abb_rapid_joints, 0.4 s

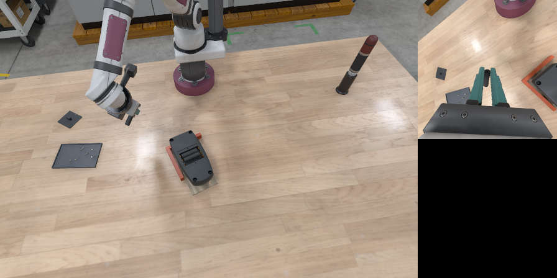R joints 27 37 93 -45 96 -15, 260 -205 154, -54 -3 -84, 47 82 -33, 13. Camera 769 -24 697, -56 5 -83, 14 99 -3
MoveAbsJ [26.7,36.6,92.7,-45.2,96.5,-14.6], vmax, fine, tool0;
g_MoveTo 13.4;

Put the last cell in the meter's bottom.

MoveAbsJ [18.0,31.7,95.3,-28.5,85.1,10.5], vmax, fine, tool0;
g_MoveTo 0.4;
